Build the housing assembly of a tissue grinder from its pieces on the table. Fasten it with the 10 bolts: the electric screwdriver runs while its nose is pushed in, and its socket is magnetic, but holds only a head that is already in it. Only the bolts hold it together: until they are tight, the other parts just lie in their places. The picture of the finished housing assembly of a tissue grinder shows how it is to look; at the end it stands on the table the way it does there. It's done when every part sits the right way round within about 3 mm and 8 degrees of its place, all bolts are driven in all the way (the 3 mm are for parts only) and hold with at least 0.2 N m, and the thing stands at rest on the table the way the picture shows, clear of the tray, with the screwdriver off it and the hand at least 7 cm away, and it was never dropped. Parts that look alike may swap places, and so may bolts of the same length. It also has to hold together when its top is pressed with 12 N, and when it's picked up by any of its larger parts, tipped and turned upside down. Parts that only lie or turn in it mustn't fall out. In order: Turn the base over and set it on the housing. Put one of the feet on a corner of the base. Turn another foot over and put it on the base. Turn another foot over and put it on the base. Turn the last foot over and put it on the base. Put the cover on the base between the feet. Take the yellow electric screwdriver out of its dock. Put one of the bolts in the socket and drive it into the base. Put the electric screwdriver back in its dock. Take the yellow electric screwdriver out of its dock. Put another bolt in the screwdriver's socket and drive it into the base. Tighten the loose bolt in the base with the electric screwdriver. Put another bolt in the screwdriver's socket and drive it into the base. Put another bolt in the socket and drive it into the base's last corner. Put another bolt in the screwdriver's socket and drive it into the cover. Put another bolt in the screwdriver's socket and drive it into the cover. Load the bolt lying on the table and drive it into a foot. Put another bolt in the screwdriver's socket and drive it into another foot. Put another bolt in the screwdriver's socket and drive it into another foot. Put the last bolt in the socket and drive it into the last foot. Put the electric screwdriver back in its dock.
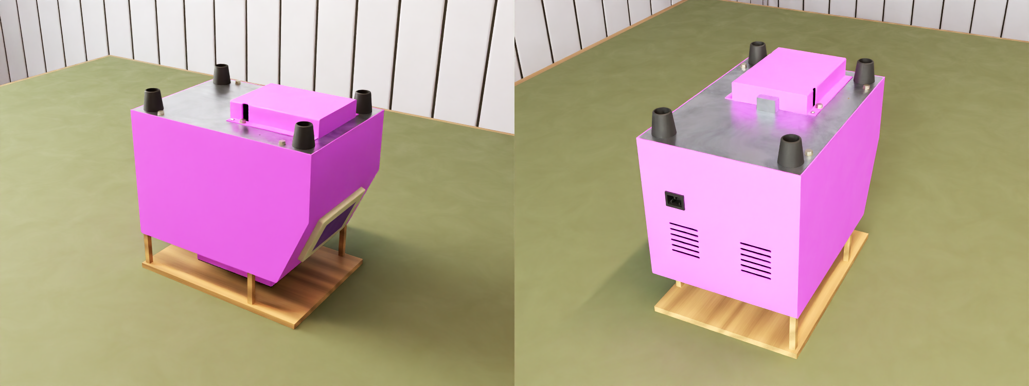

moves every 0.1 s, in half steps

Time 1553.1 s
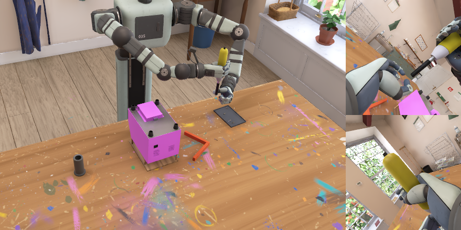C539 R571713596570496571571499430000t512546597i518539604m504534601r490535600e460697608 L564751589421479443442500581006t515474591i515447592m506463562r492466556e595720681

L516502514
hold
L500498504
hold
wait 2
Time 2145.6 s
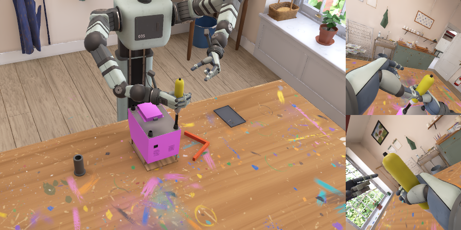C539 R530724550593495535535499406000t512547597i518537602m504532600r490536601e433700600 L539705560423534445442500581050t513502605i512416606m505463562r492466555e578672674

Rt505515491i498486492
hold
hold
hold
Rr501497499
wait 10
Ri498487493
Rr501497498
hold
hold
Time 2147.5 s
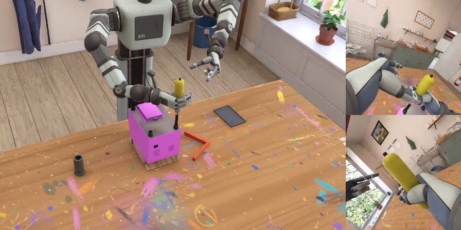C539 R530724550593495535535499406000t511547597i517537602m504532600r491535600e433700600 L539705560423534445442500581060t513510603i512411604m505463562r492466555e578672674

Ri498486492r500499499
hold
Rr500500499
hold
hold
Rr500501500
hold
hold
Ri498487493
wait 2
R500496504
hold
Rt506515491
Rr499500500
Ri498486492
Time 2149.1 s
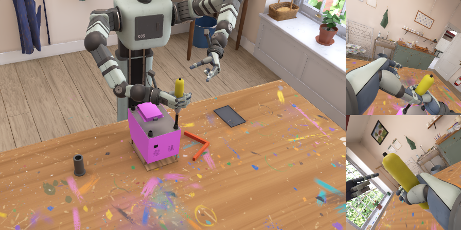C539 R530724550593495535535500406000t512547597i518537603m504532600r490537600e433700600 L539705560423534445442500581060t513510603i512411604m505463562r492466555e578672674

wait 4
Lt500496501i500501500
R498494504r500500501 L503504508500500498500t500492500i500504501
R498490502 L509512513502502496500t500489496i500507501
R498484502r501499500 L518526522505502489500t500488491i500509497
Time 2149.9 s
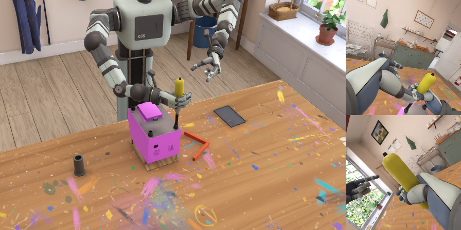C539 R530724550593495535535500406000t512547597i517537602m504532600r490538601e433700601 L540706560424535446442500582050t513502603i512416605m505463562r492466555e578673674

R498478504r501497499 L528542533510502483500t500489488i500510492
R499474506 L535554543514504478500t500490490i500509488
R498474504r500498499 L540562550514506476500t500490495i500509490
R498478502 L542568552515506474500t501490498i501509494
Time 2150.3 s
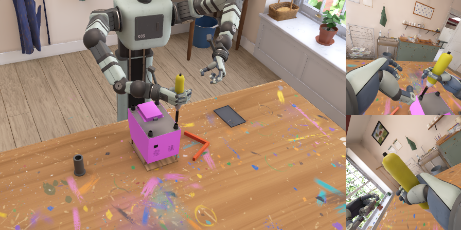C539 R530719550593495535535499406000t512547597i517537602m504532600r490537600e433697601 L547718569429551452444501583029t513488591i513430593m505463562r492466555e581672679

R498484502t506516491 L544570550515506472500t501489499i501509498
R498490502 L544572550515506472500t501491500i501510500
L542572550513506472500i501510500
R498496504 L542570550513506472500t500497500i501508500
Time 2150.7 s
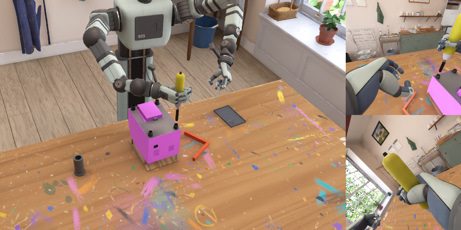C539 R530718550593495535535499406000t511547597i517537602m504532600r490537600e432696601 L557735579439569461449503586012t514477591i514442592m505463562r492466555e584672684

L544570552513506470500t501497500i501505500
L542570552513506470500t500502500i500502500
L542570552513506472500t500498498i501508497m500500499r500500499
L540572552511506471500t501489494i503515492m500500497r500500497
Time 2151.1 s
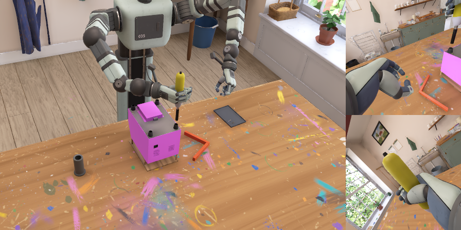C539 R530718550593495535535499406000t511547597i517537602m504532600r490537600e432696601 L566749589452582470453505588008t515476591i515447592m506463562r492466555e585673686

L538572552511506471500t502481490i504519488
Rt506516490 L540570550511506471500t502485493i502511494m500500497r500500498
L540572550511506471500t499505504i498491506m500500503r500500503
L542574552509506471500i498491505m500501503r500500503
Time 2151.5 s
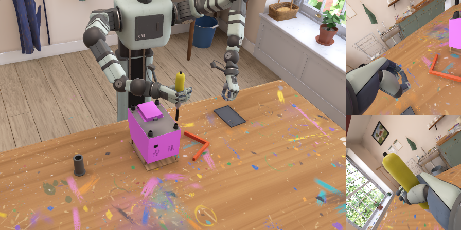C539 R530718550593495535535499406000t512547597i517537602m504532600r490537600e432696601 L577767601473594480459508591000t515467587i517457588m506463559r492466553e587675685

L542572552509506471500m500500503
L540572550509506471500e511532487
L537572548509506471500
L531572541505506475500
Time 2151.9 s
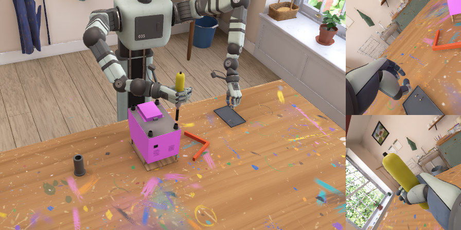C539 R530718550593495535535499406000t512547597i517537602m504532600r490537600e432696601 L586784612493599487465510593004t514473591i515449592m506463562r492466555e589681683

L524570532504506481500
Rr500500501 L515562523503502488500
L505552512501502494500
Rr500499500 L500538504
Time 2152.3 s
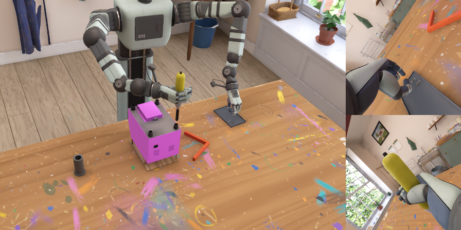C539 R530718550593495535535499406000t512547597i517537602m504532600r490538601e432696601 L591798617502599489469511594004t514473591i515449592m506463562r492466555e590690679

Ri498487493r501497498 L498524502500500498500
L498510502
hold
Rr500499500
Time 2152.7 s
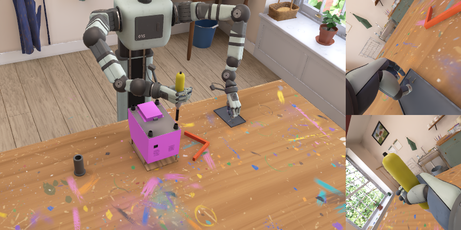C539 R530718550593495535535499406000t512548597i518537603m504532600r490537600e432696601 L591801617503599489469511594004t514473591i515449592m506463562r492466555e590693677

hold
hold
hold
Rr501498499
hold
hold
hold
hold
hold
hold
Rt505515491
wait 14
L498504502500498500500
L498512502
L498522502500496500500
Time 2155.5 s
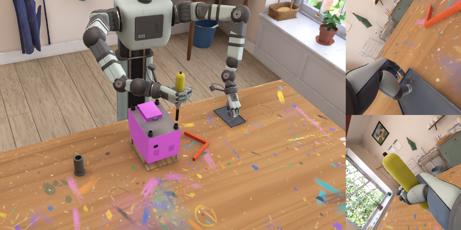C539 R530718550593495535535499406000t512548597i518537603m504532600r491537601e432696601 L591803617503599490468511594004t514473591i515449592m506463562r492466555e590694676

L498530500500494500500
L498530500498494500500
L498522502
L498512502500498500500
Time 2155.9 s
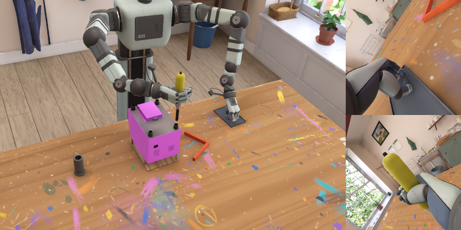C539 R530718550593495535535499406000t512548597i518537603m504532600r491537601e432696601 L591809617503599489465511593004t514473591i515449592m506463562r492466555e590700674

L498506502
hold
Rt506515491
Lt501500501
hold
